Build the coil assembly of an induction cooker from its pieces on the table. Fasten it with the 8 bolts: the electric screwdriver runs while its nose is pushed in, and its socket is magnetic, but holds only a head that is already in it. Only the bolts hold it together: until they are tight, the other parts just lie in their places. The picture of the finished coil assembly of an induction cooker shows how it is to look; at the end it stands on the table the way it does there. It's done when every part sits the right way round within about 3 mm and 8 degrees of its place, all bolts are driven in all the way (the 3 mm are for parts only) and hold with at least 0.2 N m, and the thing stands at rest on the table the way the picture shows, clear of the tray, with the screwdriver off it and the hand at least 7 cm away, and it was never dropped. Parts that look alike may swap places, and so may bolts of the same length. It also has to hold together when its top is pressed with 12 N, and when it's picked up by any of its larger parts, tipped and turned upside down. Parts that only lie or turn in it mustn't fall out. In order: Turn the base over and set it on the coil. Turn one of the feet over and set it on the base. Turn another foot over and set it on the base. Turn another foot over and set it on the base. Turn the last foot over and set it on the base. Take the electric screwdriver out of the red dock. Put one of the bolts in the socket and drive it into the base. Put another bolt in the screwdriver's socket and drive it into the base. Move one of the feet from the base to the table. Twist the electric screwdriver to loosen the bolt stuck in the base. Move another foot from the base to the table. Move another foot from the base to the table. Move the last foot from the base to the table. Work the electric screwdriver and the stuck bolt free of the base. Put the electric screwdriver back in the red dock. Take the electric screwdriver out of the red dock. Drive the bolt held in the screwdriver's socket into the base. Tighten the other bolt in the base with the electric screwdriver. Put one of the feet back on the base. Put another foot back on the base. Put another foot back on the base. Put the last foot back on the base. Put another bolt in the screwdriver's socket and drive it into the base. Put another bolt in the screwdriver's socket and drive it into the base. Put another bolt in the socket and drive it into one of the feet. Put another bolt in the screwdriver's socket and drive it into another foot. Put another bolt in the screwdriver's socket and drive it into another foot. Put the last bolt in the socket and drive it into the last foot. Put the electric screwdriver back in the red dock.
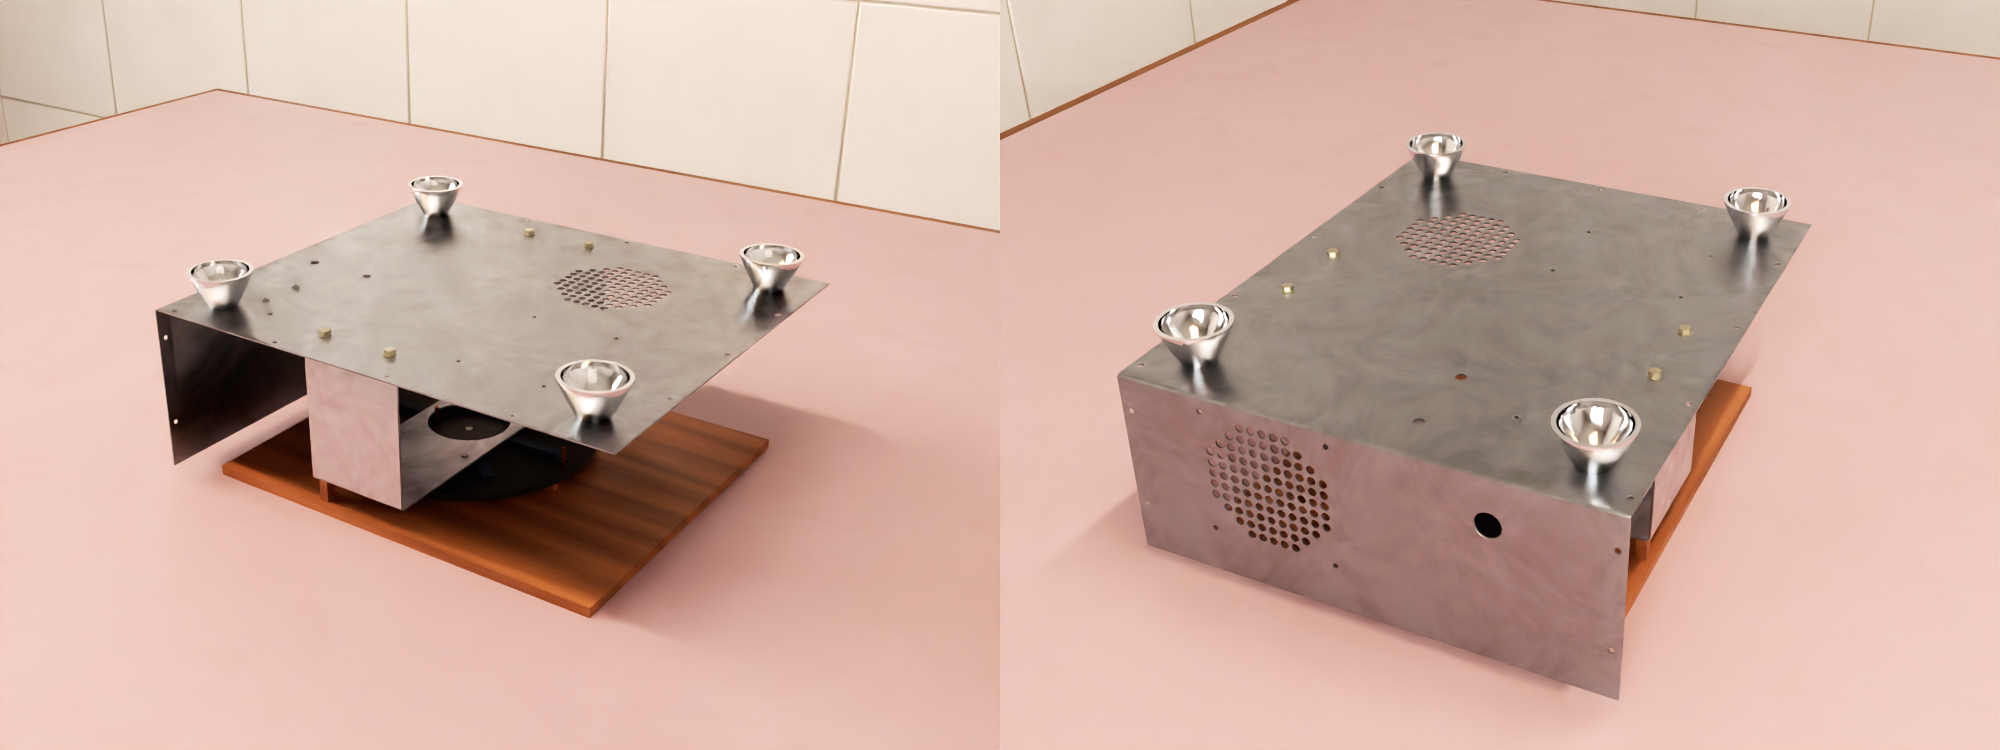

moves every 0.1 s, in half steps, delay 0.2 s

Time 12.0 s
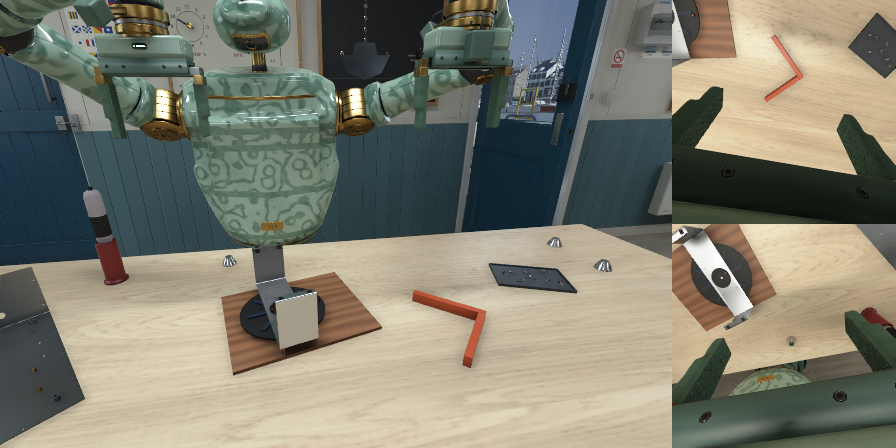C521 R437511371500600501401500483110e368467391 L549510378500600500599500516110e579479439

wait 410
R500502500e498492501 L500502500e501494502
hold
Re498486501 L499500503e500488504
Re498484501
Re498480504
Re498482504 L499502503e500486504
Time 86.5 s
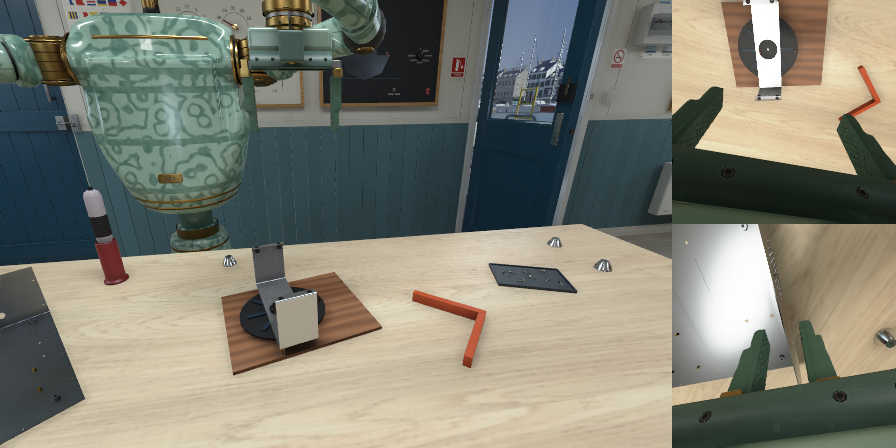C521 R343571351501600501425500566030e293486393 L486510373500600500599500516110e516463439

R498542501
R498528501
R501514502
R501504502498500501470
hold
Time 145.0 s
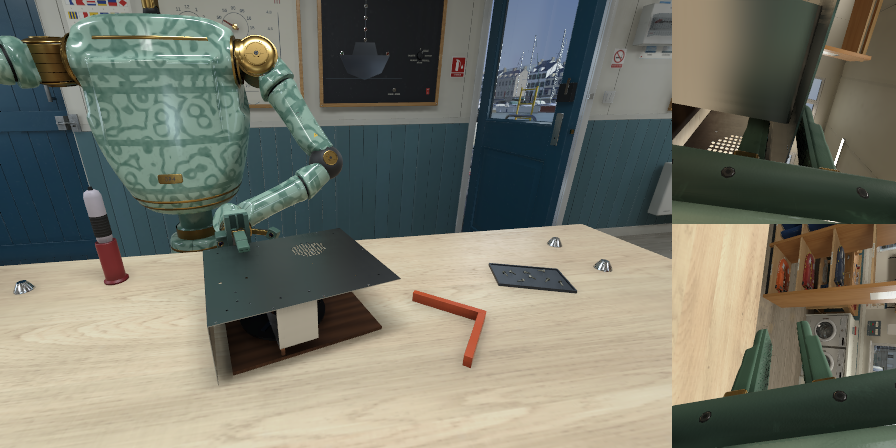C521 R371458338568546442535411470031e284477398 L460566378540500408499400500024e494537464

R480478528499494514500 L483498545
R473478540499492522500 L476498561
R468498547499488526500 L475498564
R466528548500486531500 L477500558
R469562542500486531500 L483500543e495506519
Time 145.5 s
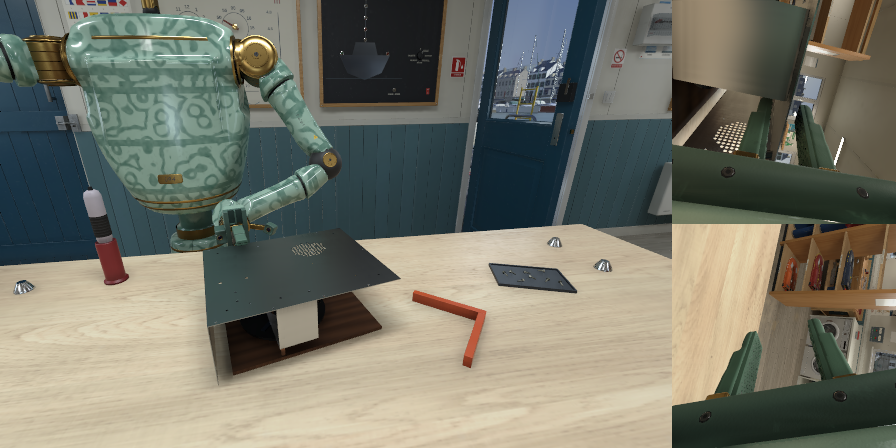C521 R366454345564554445548416473046e280471401 L455565389540500408499400500024e492539472

R473584537501484529500 L490502527
R477594535501484529500 L496500512
R479594536502484527500
R480596533504484526500
R477598532504482526500 L500500500
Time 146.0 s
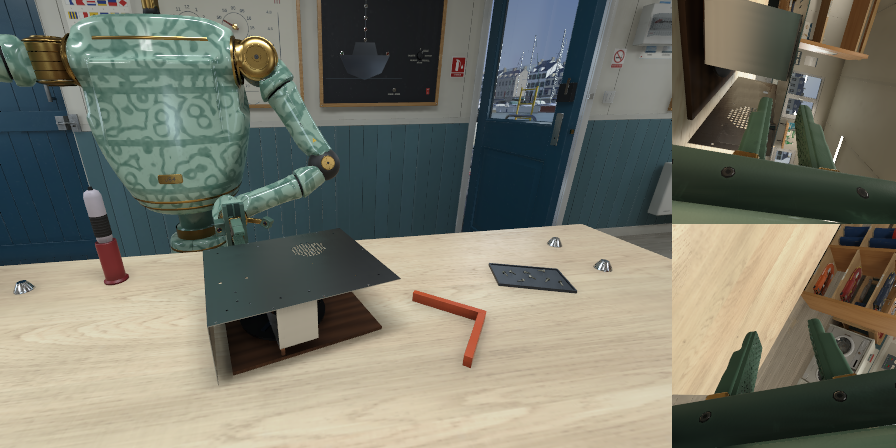C521 R358474356554570454572433482046e272474409 L452566397540500408499400500024e492540475

R473600537504482526500
R474598541504482526500
R475594540503482524500
R475594536504480523500
R476594533507480524500
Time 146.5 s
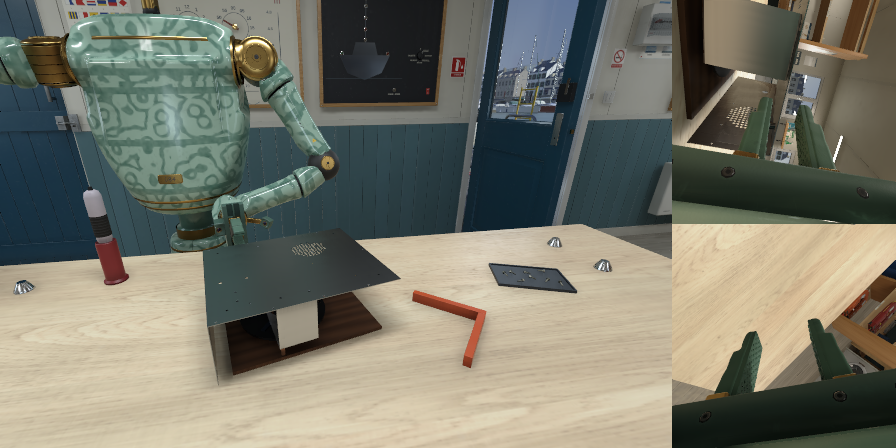C521 R351502366542583464588453495046e265479417 L452566397540500408499400500024e491540475

R476596530507480524500
R478596534506480522500
R480596537506480522500
R479596538508480521500
R479596538508478521500e503516501
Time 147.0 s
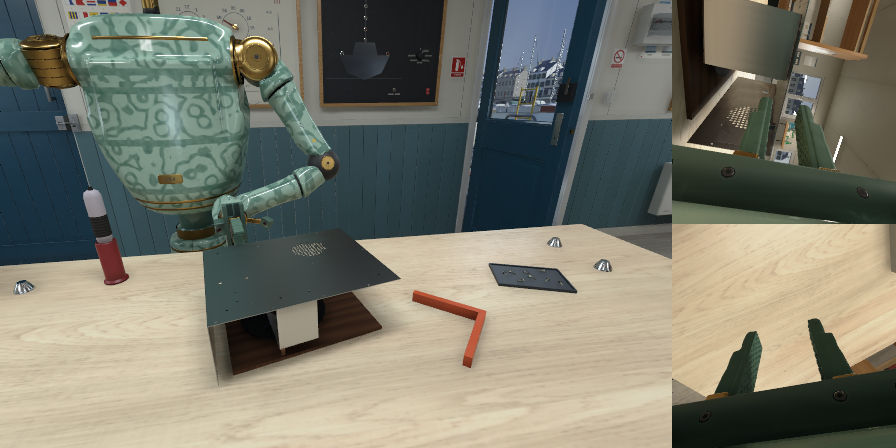C521 R345529375529592475595473511046e264484421 L452566397540500408499400500024e491540475

R481594535508478521500
R482592532510478520500
R477590535511478519500
R473588537510478517500
R476590533510478517500
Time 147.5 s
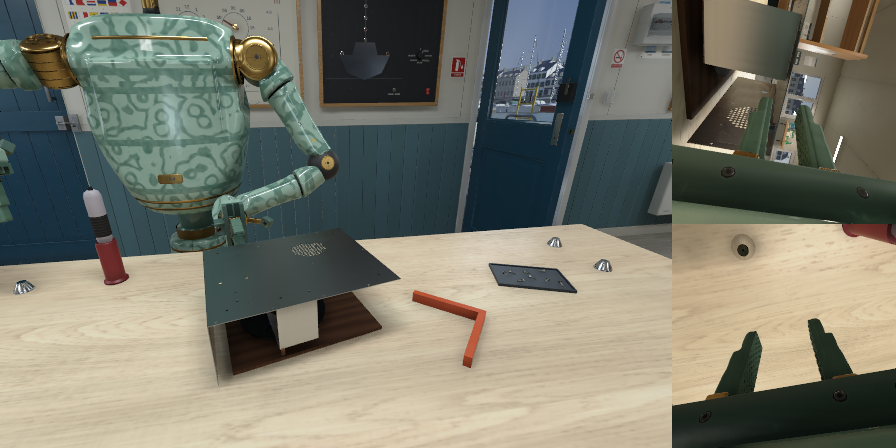C521 R338558386513599490594491532046e266491420 L452566397540500408499400500024e491540475

R479588531510480517500
R482578525510484513500
R487562517507488508500
R493546511
R496530505
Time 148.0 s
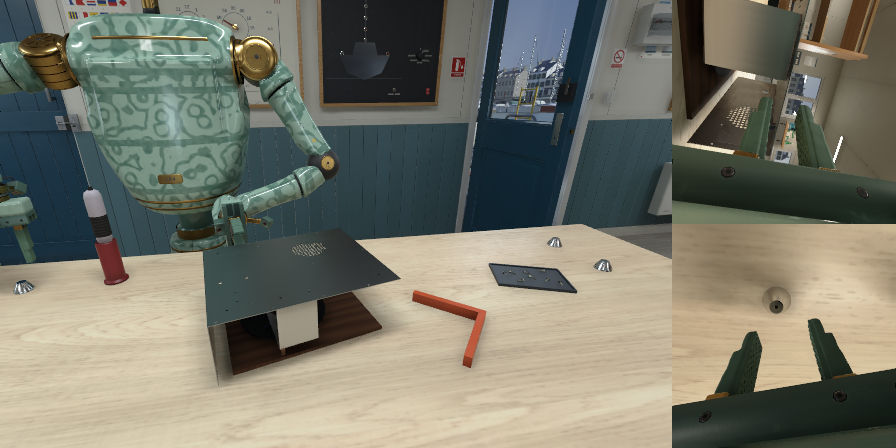C521 R333579393502600500588499547046e270499418 L452566397540500408499400500024e491540475

R498514501
hold
hold
hold
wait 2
R500500500
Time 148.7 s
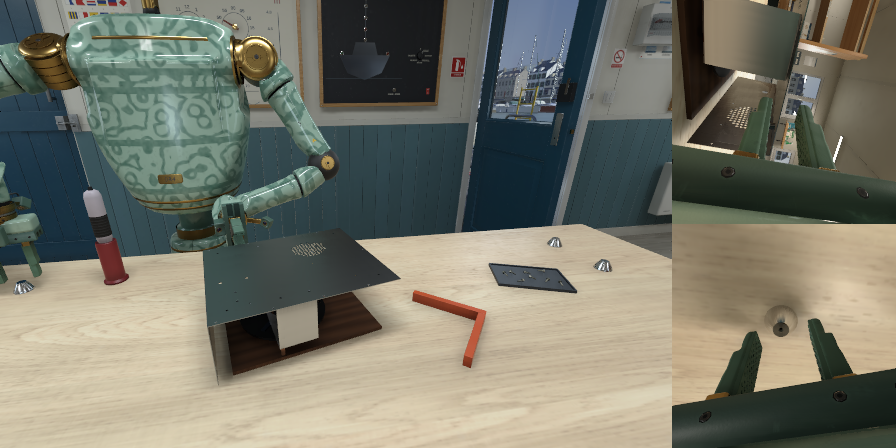C521 R332585394501600500588499548046e270501419 L452566397540500408499400500024e491540475

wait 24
R500502500
R497514499499500503500
R496524500
R496528500
R498526501
R500518500
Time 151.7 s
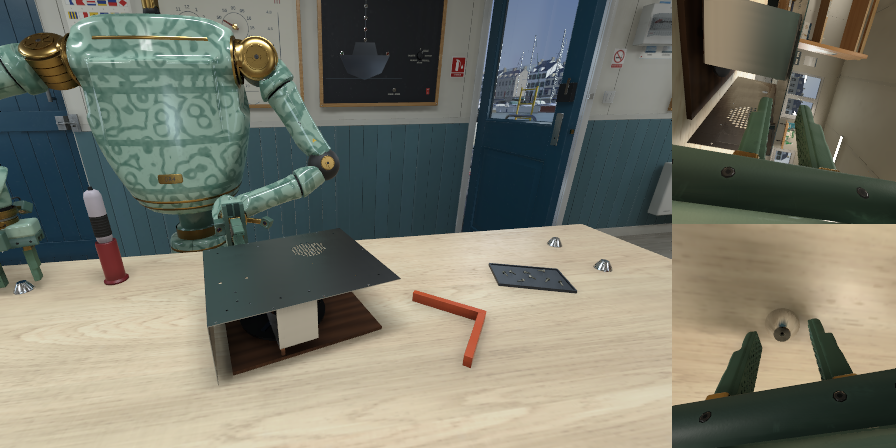C521 R332589394500600500588500548046e271503418 L452566397540500408499400500024e491540475

R500508500
hold
hold
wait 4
R500502500501500502491
hold
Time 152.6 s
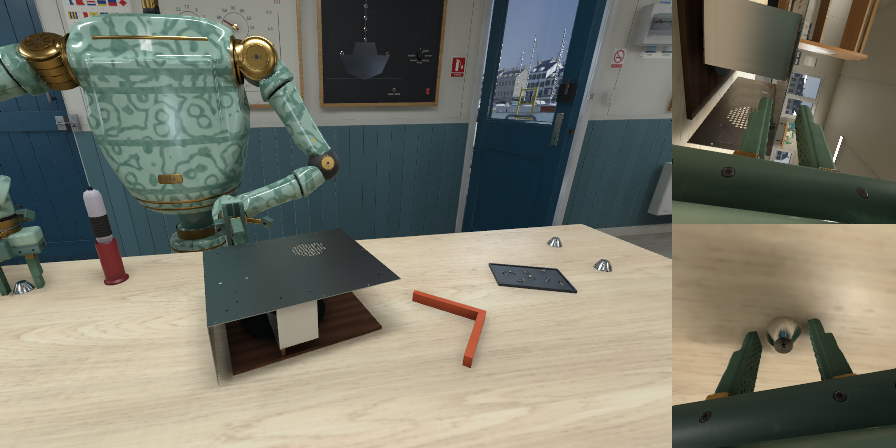C521 R332592394500600500588500548046e272504418 L452566397540500408499400500024e491540475

R498502501500500500496
hold
hold
hold
hold
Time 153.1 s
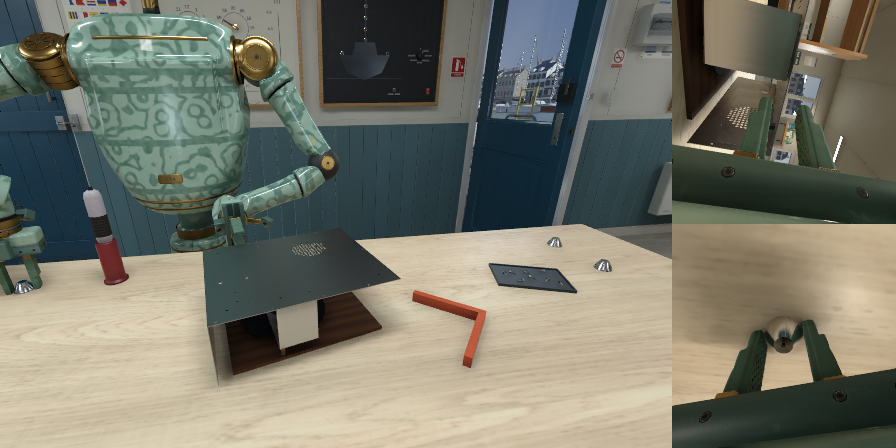C521 R332592394500600500588500548036e272504418 L452566397540500408499400500024e491540475

hold
R498498501
R498494501
R498490501
R500486500
R500482500
R500482500
R500484500
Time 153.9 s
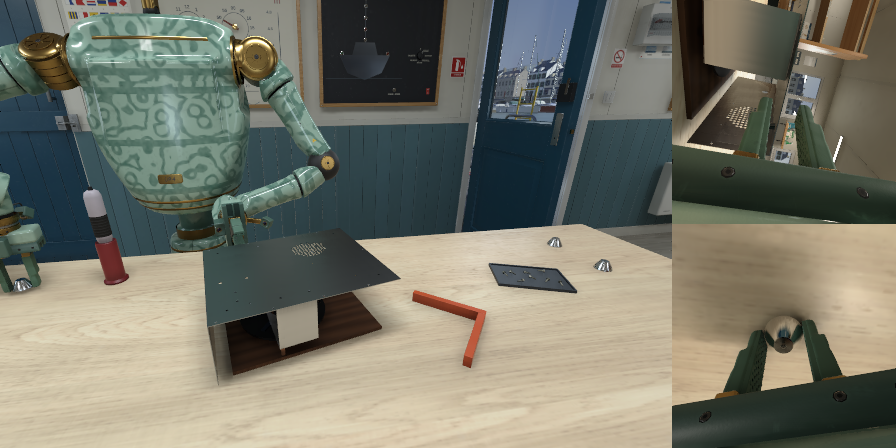C521 R332590394500600500588500548036e271503419 L452566397540500408499400500024e491540475

R500488500
hold
hold
hold
hold
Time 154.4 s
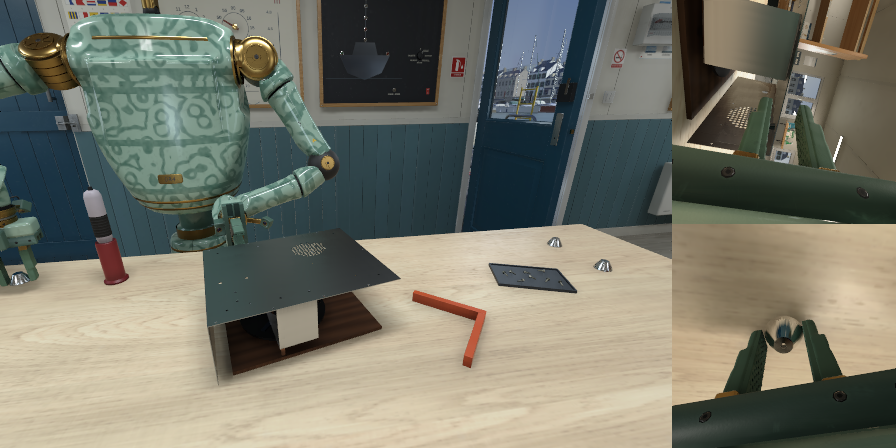C521 R332587394500600500588500548036e271502419 L452566397540500408499400500024e491540475

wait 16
L500500500500500500528
R503496501501498497500 L493498500501504502500
R507490500502496492500 L483496499502508503500
R514482501505492485500 L465496495505516504500
R521476499506486478500 L449494493509524507500
R524474497507484473500 L439490492511530510500
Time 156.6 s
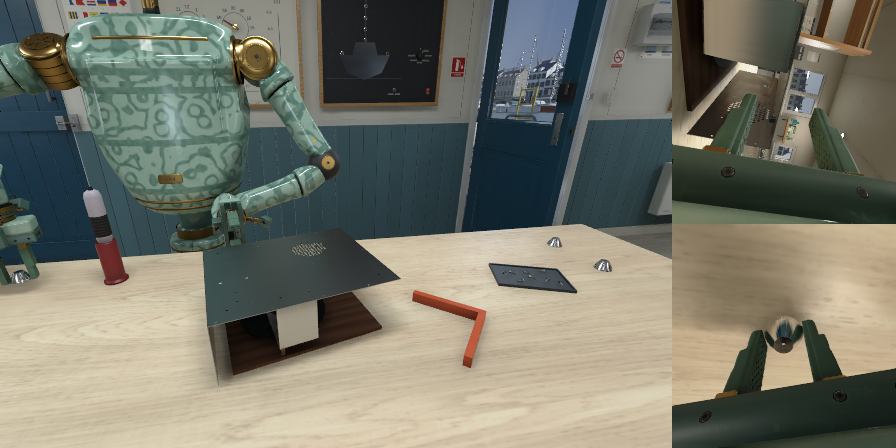C521 R334584394508600503585492552036e270500419 L446565396531503405502400497052e492539474

R524472497510484471500 L434490495512532509500e515484467
R525472499508484470500 L431490494512534509500
R528476500507484468500 L430492493513534511500
R531478500506484466500 L430492493513534511500
R529476499504484467500 L430490495515534510500
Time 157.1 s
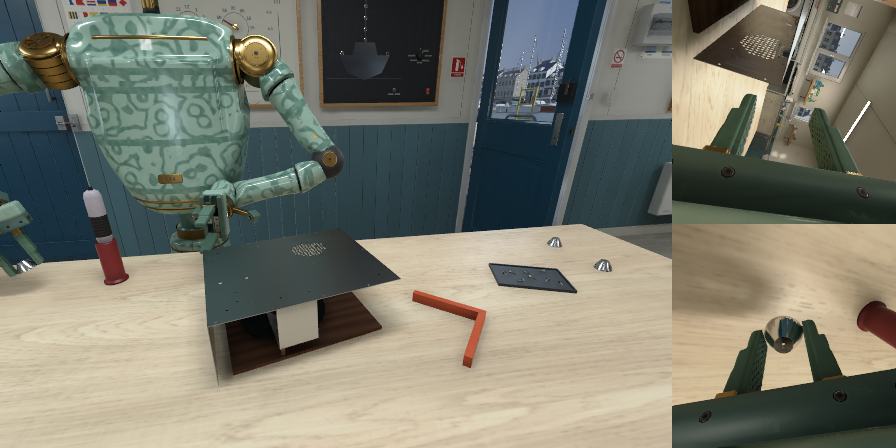C521 R340578393532594512571468562036e267497422 L429563394504515401508401485052e495536465

R531476498504486467500 L430490495515534510500e507482454
R533476497504486467500 L430492495516534511500
R535480496501486467500 L430492495516534511500
R536480497501486467500 L428490496515534510500
R536482497500488465500 L428488496515534510500e496476446
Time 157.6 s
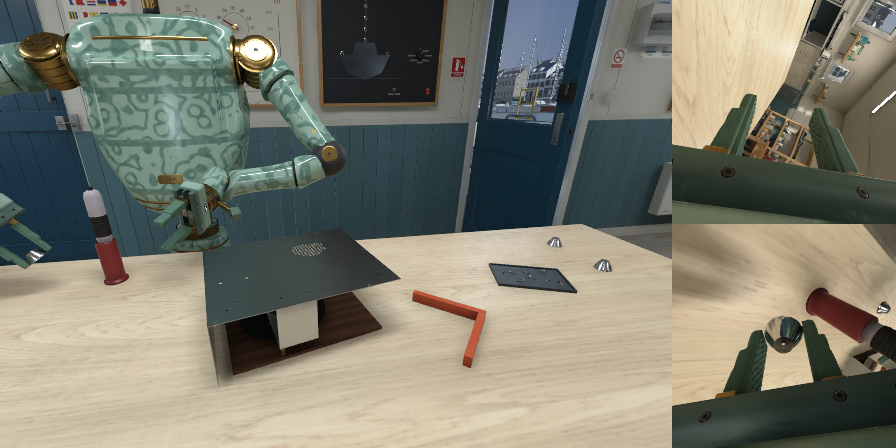C521 R349571392557579521548447570036e267498423 L410560392472527408510406469052e496532454

R536482495500490465500 L431488497516534511500
R536486495498490466500 L438490498515532510500
R536488495498490466500 L451490499513526506500
R538488494497490464500 L465492500510518506500
R540488493496490465500 L479496501507512503500
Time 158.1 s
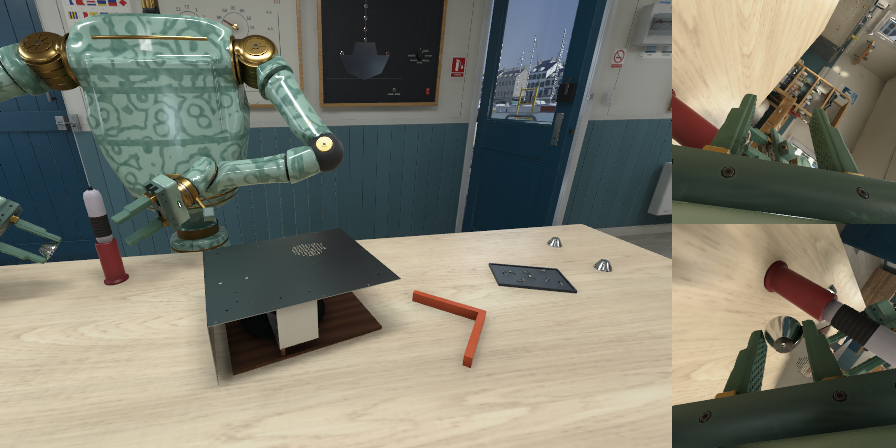C521 R360567391578555529518435574036e270505421 L391557391443535426507412453052e494526441

R538488494496492465500 L491498501
R539488495496494465500
R540488497496494465500
R539486495496496465500
R538486494496498465500
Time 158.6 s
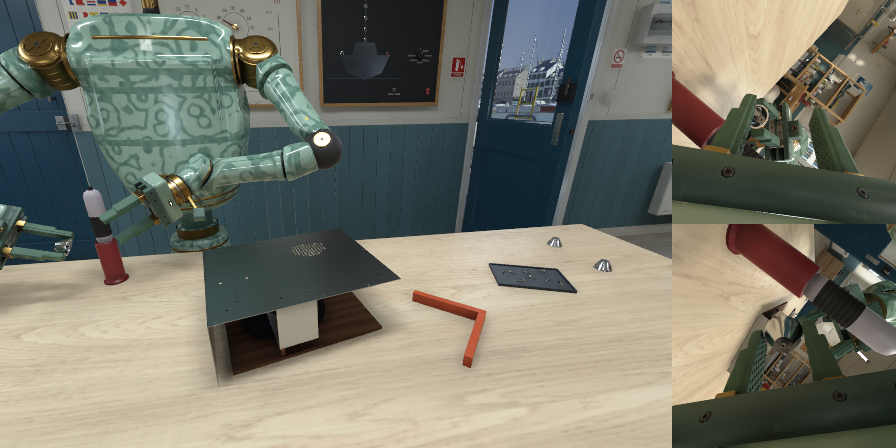C521 R370564389589530534493436576036e278516420 L390557391440536429506413451052e493525439

R536488495496498465500
R536488495496498465500
R536488495496498465500
R535490496495500468500
R530492496494502471500
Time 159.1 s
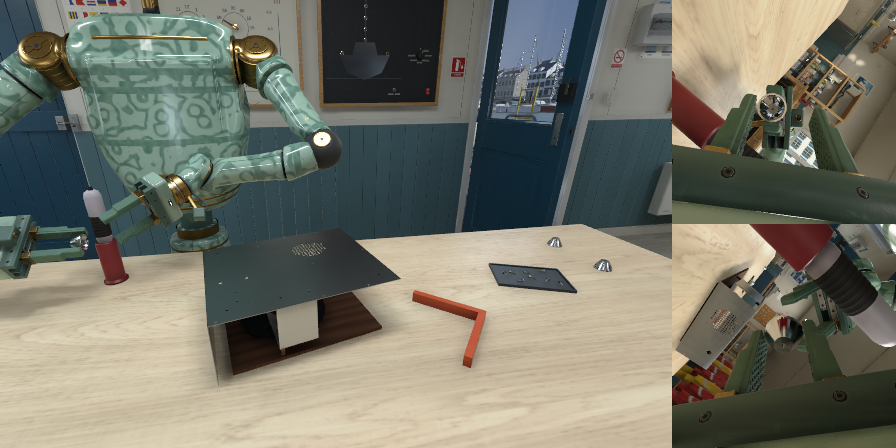C521 R381560387594497535469446579036e290526419 L390557391440536429506413451052e493525439

R521494497497502479500
R513494499499500487500
R507496500
hold
hold
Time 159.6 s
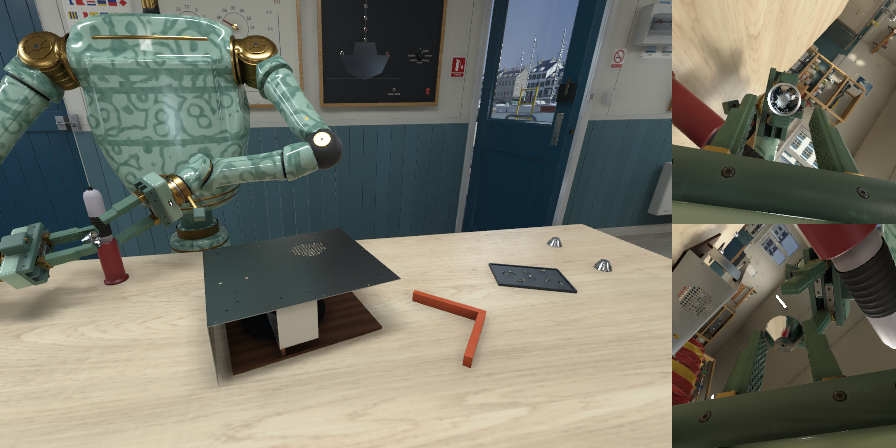C521 R386559386593485535462453580036e298531419 L390557391440536429506413451052e493525439

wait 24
L499500498
L493504492500502500500
L486506485
L482510478
L481510476500502500500
L483508482
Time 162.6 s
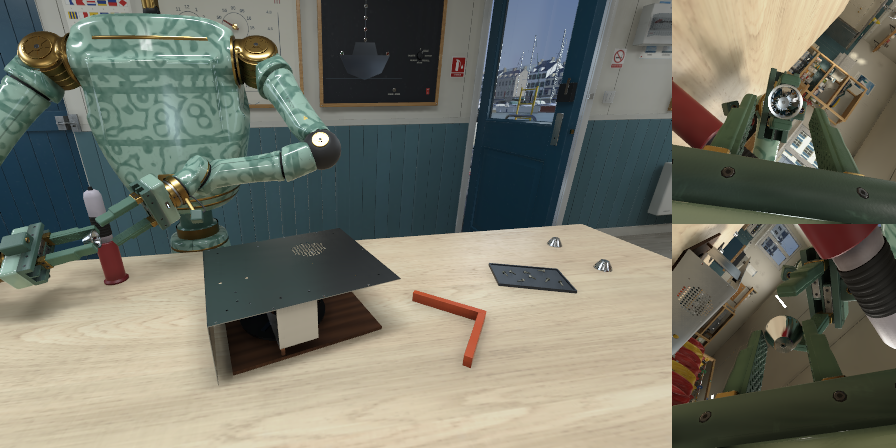C521 R386559386593485535462453580036e298531419 L388558389439536429505413451052e491525437

L490506487
L495502496502500499500
L498500501502500499478
hold
hold
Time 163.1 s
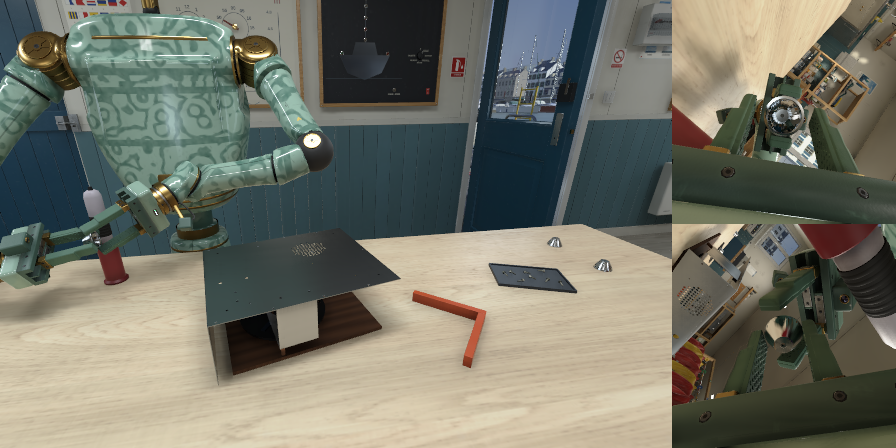C521 R386559386593485535462453580036e298531419 L384560385439537430504413450052e488525435

hold
hold
L501498502500500500494
hold
hold
L500500500
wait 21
R498500501500500500517
hold
hold
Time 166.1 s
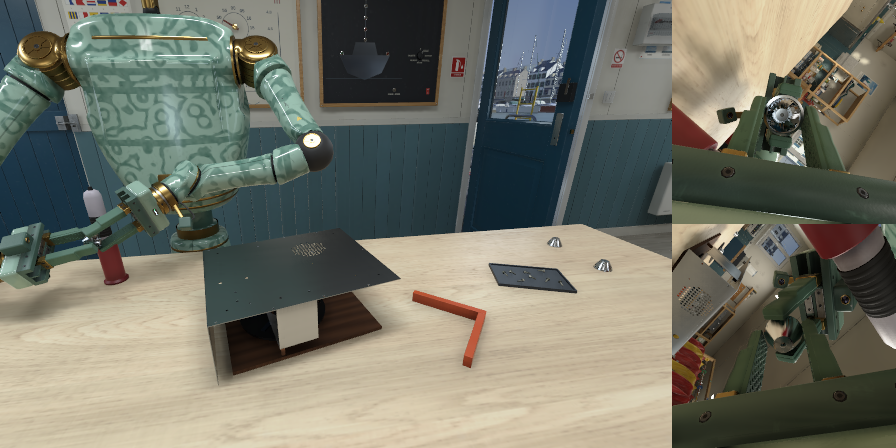C521 R386559386593485535462453580052e298531419 L384560385439537430504413450035e488525435

hold
L501498502
R495500499 L508496502499500498500
R485500495 L518496503500500496500
R473500490 L531496500502498487500
R464502487 L538498498503494477500
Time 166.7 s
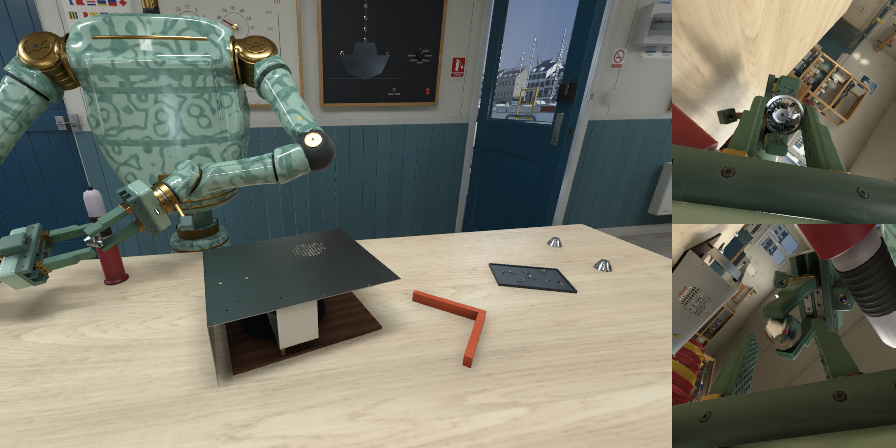C521 R384559386593485535463453580053e297531418 L386560385440538430503413450035e490524435

R468504489 L542500496506494471500
R479502496 L545498494507494465500
R490502499 L549498492507494465500
L550498494507494465500e505464474
L551498493509494464500
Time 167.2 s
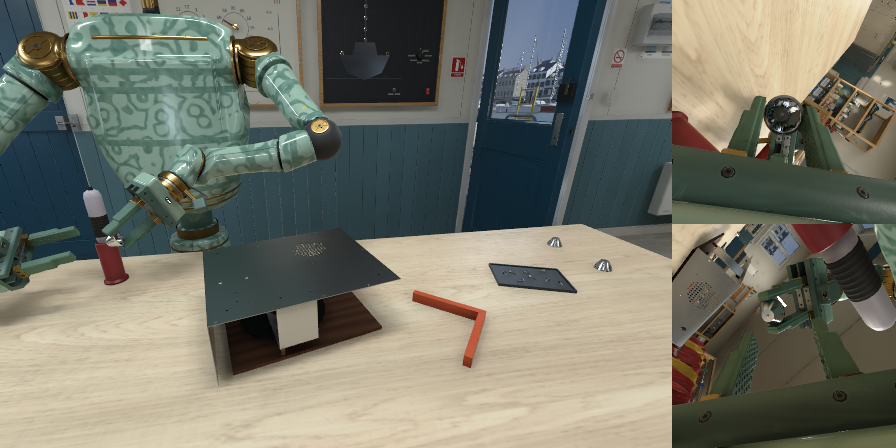C521 R377560383593485535463453580053e296529418 L400560384458558430480419445035e494517431

L551498493511496463500
L554498496512496465500
L551498500512496465500
L552498501513498464500
L552496501514498466500
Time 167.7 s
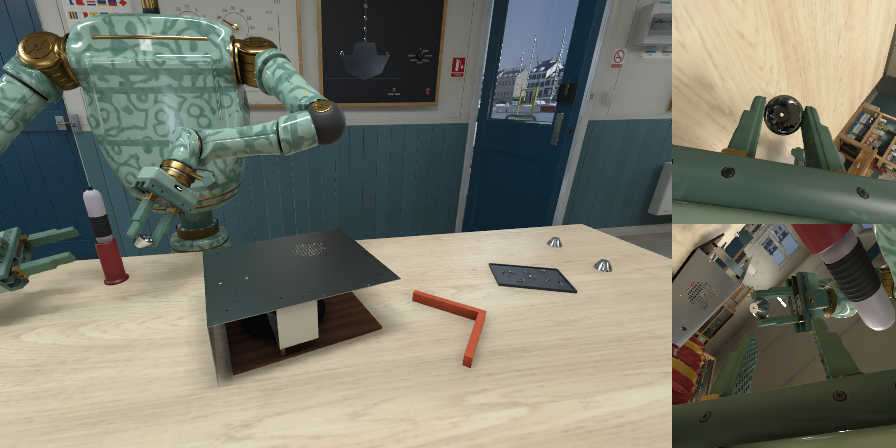C521 R377560383593485535462453580053e296529418 L414559383483575436458436436035e495508425

L553496499514498466500
L552496497514498466500
L552494497517498466500
L553492499518500468500
L553494499518500468500
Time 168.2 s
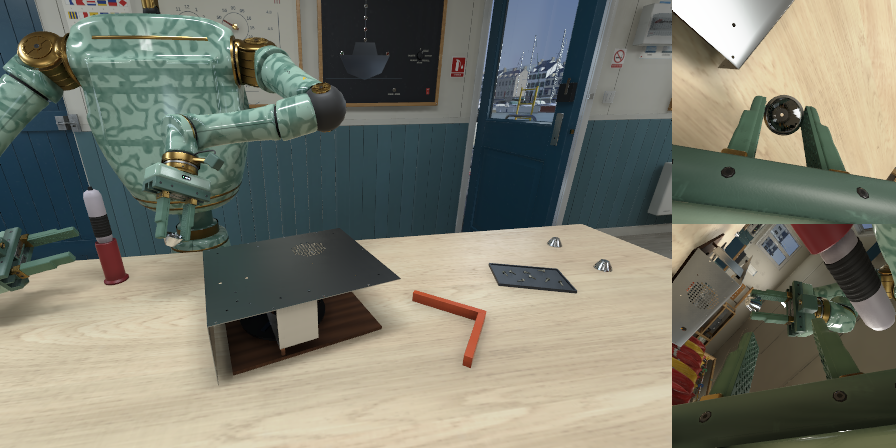C521 R377560383593485535462453580053e296529418 L428558383506584446443459429035e495500421

L555494498518498468500e493464481
L552494497519500470500
L550494498522500471500
L539502500518498475500
L528512500513500483500
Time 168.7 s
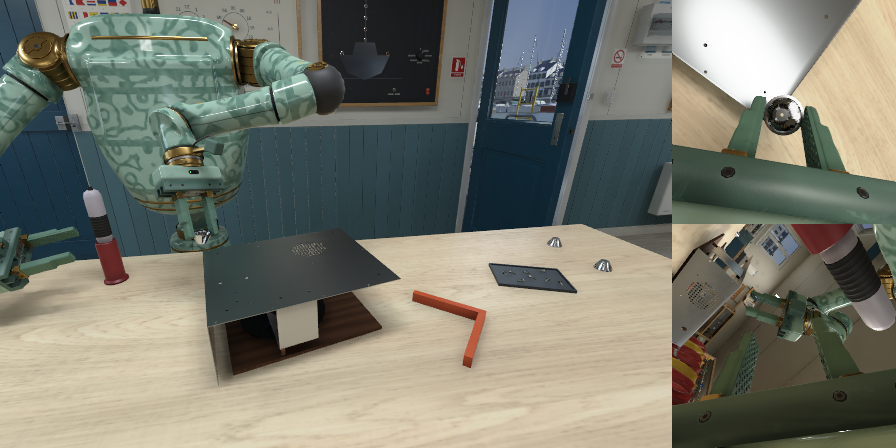C521 R377560383593485535463453580053e296529418 L442557382531587463435490424035e494492417

L514518501507500491500
L504518500502500496500
L500512500
hold
hold
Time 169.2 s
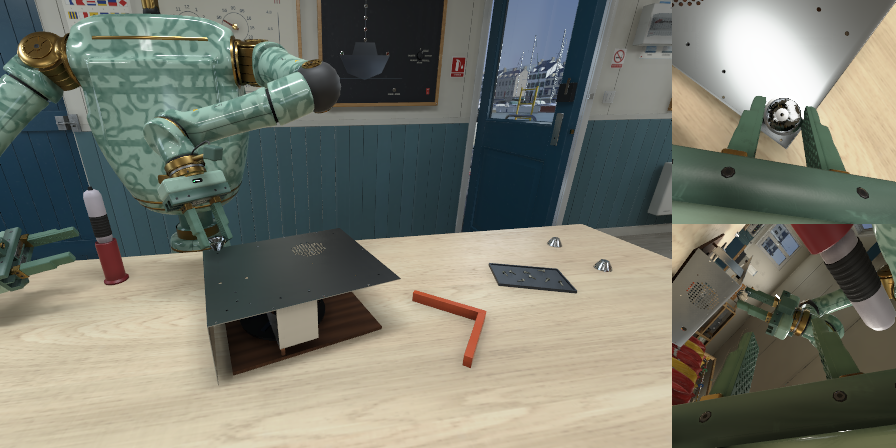C521 R377560383593485535463453580053e296529418 L446561382538587468435501424035e492492416

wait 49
L499502503
L498504501
L498506501
hold
L501504502
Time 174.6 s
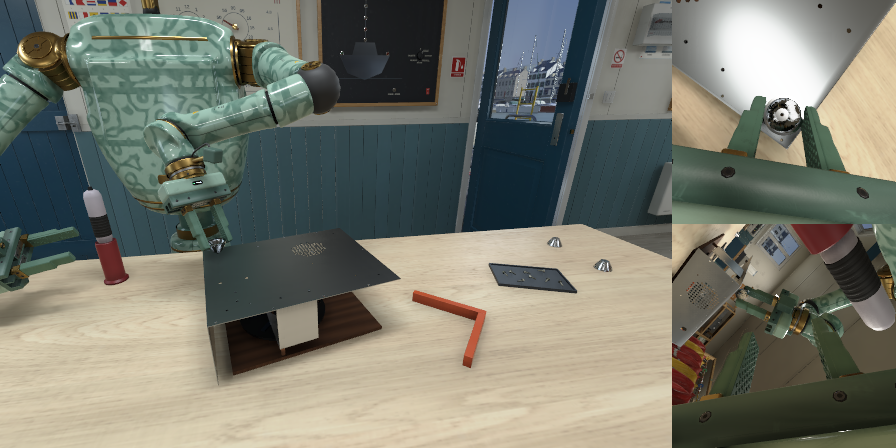C521 R377560383593485535463453580053e296529418 L446562382538587468435501424035e492493416

hold
hold
L498500501
hold
hold
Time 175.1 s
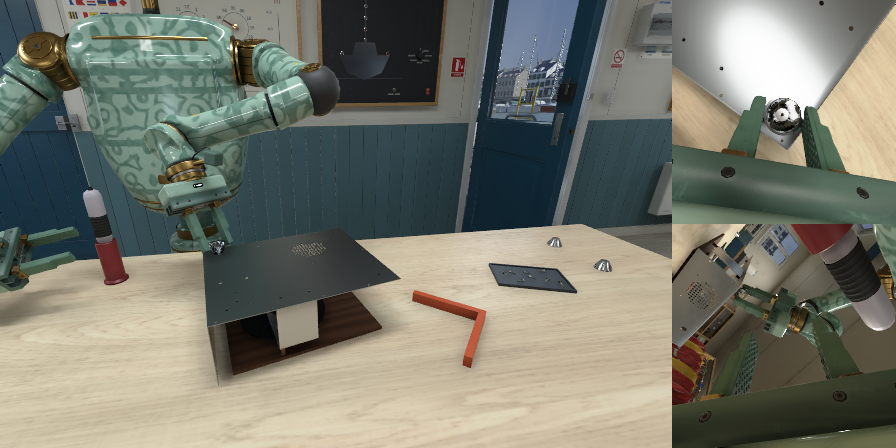C521 R377560383593485535463453580053e296529418 L446563382538587468435501424035e492494416

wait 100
L500500500500500500517
hold
hold
hold
L501498502
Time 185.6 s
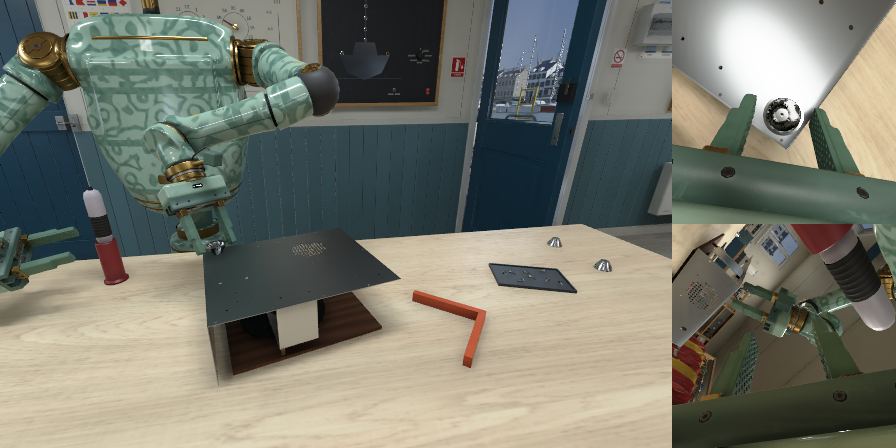C521 R377560383593485535463453580053e296529418 L445563382538587468435501424052e492494416

L501490502
L499480503500500500494
L494470510501500502500
L491466520505502504500
L488482538511504507500
L486504558517508513500
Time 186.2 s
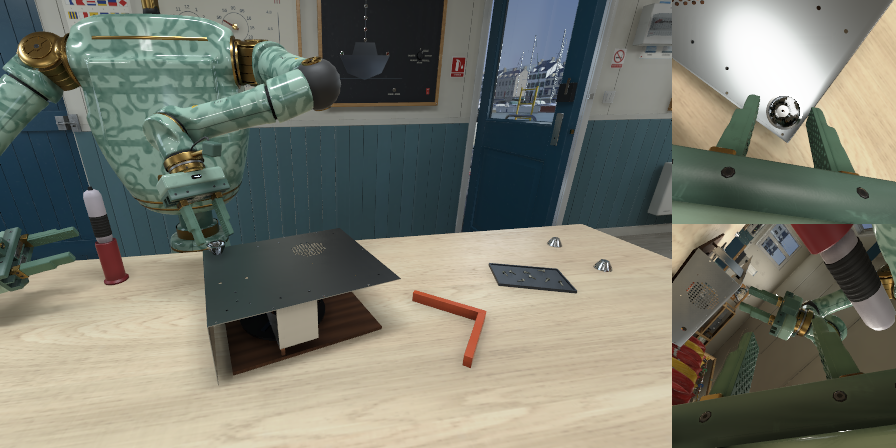C521 R377560383593485535462453580053e296529418 L444556386536588470434501425046e493490416

L484532570519510516500
L480556575520510518500
L479568578523512519500
L481568577522512522500
L480562575521512523500
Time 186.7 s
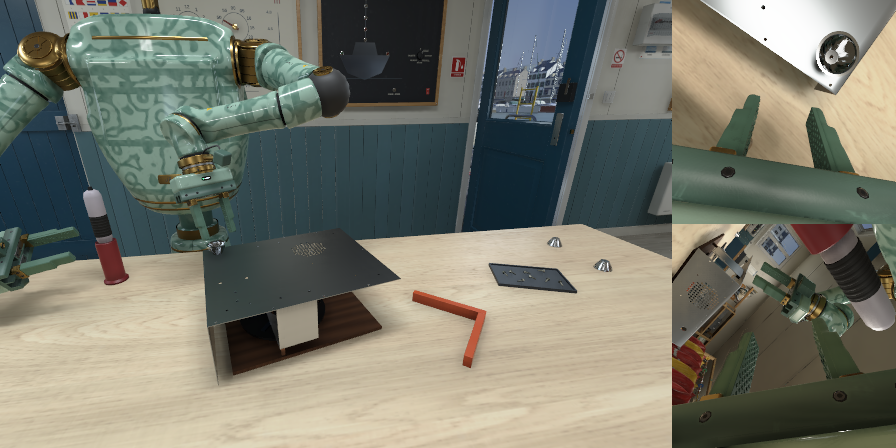C521 R377560383593485535463453580053e296529418 L439569405518597485426503433046e498498422

L481554574520512521500
L485546565517510518500
L488538549513508513500
L492532530508504509500
L496526512
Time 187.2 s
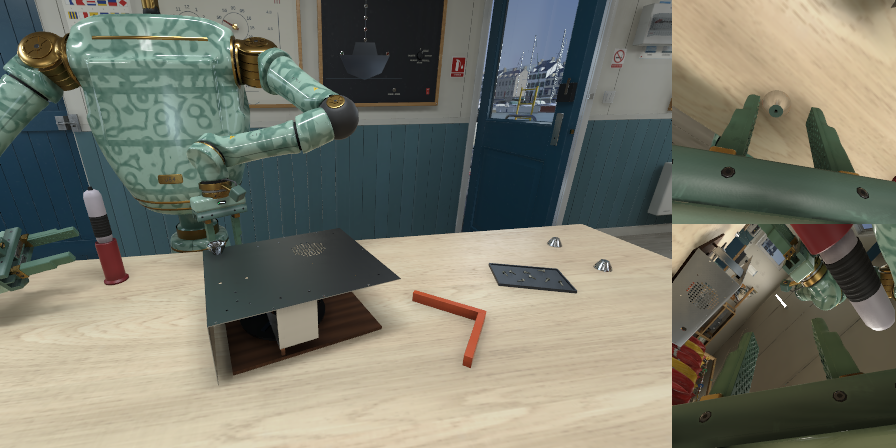C521 R377560383593485535463453580053e296529418 L435582421502600499420501440046e503508433

L497516502
L498506501
hold
hold
hold
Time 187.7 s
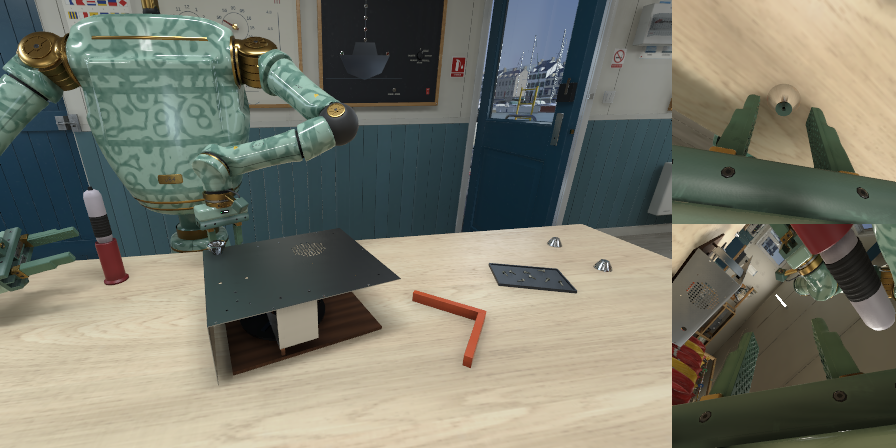C521 R377560383593485535463453580053e296529418 L434586423500600500420500440046e502511434

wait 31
L500504500
L500514500500502500500
L498522501
L499524503
L501522502498500501500
L501514502
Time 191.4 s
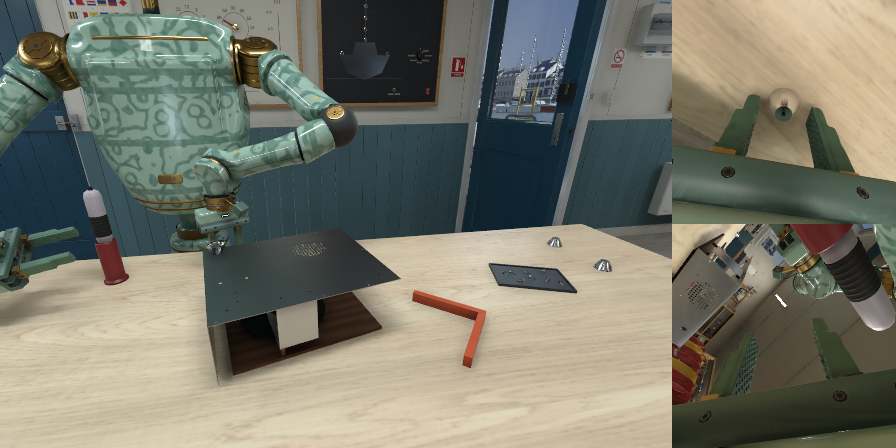C521 R377560383593485535463453580053e296529418 L434590423500600500419500441046e501513435

L500506500
hold
hold
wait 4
L498502501500500500491
hold
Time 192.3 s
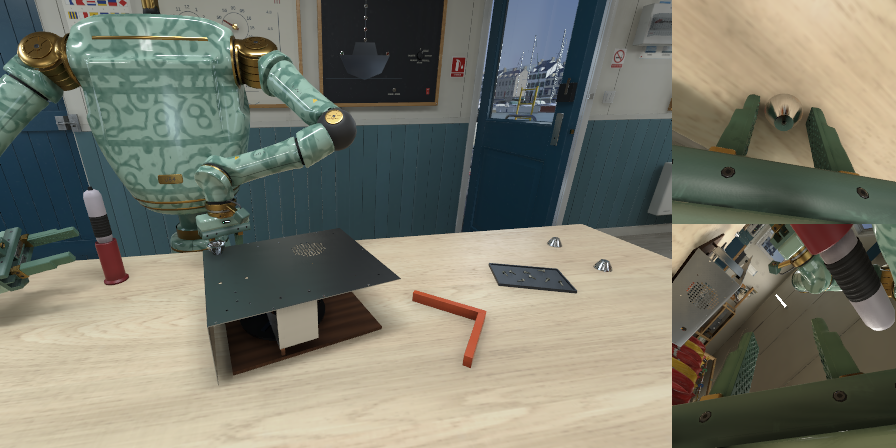C521 R377560383593485535463453580053e296529418 L434592423500600500419500441046e501514435

L501502502500500500496
L501502502
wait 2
L501502502500500500497
L501500502
L500498500
L500494500
L500488500
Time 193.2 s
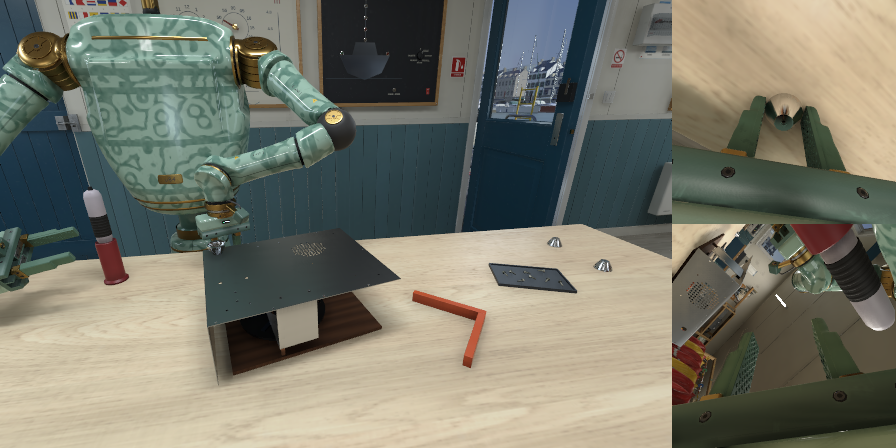C521 R377560383593485535463453580053e296529418 L434592423500600500419500441035e501514435

L501482502
L500480500
L500482500
L499486498
L497492499
